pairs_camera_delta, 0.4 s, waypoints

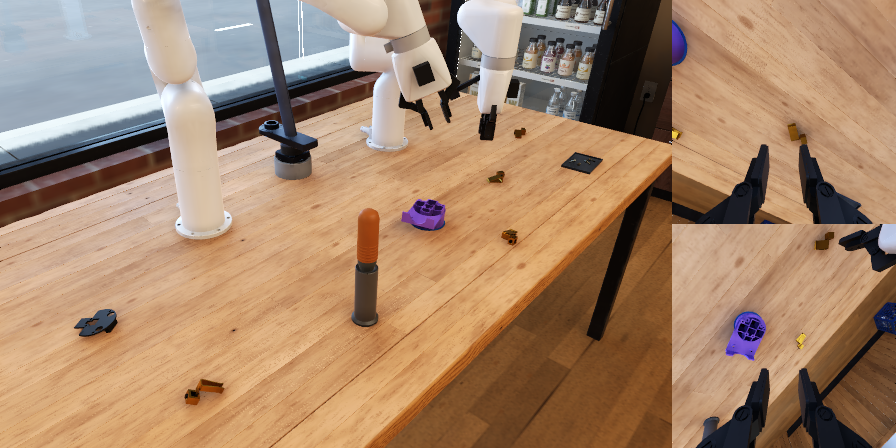R 209 -230 1147, 39 82 42, 92 -35 -17, 31. L 371 -237 1349, -1 85 52, 13 -51 85, 31. Camera 645, 0 -86 -51

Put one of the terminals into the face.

R: position x=+30 y=-7 z=+37 rotation rx=+3.4 ry=+10.5 rz=-1.0 | L: position x=+43 y=+55 z=+53 rotation rx=-0.1 ry=-12.0 rz=-7.9
